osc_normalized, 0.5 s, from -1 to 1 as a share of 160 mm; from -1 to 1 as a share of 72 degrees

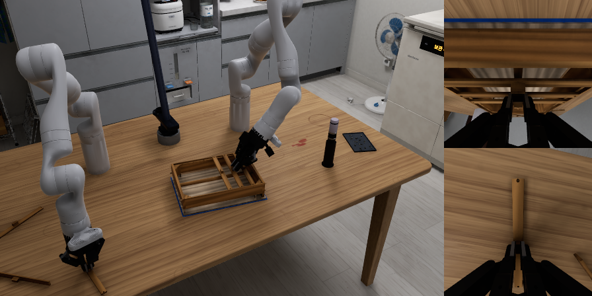R 565 -486 32, -1 0 -100, 18 -98 0, 7. L 424 104 94, -13 -60 -79, 98 -21 0, 17. Camera 1466 -515 955, -74 39 -55, 48 88 -1

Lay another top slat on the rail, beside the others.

[0.000, 0.000, 0.000, 0.000, 0.000, 0.000, 1.00, 0.005, 0.000, -0.002, 0.000, 0.000, 0.000, 0.30]
